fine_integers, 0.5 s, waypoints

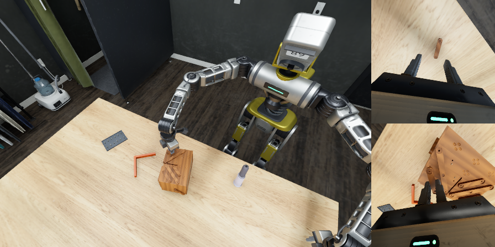R 589 -252 169, 0 0 -100, 22 97 0, 13. L 488 475 84, -1 -4 -100, 74 67 -3, 56. Base. Camera 867 160 1000, -43 -45 -78, -69 72 -3
58911,-25201,16862,-3532,-31192,-54,1292,48786,47535,8377,12657,28646,-581,5624,0,0,0

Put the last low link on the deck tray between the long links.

58851,-25094,16737,-3520,-31169,-40,0,48813,48489,4500,12301,28884,-63,5623,-8,-10,-3
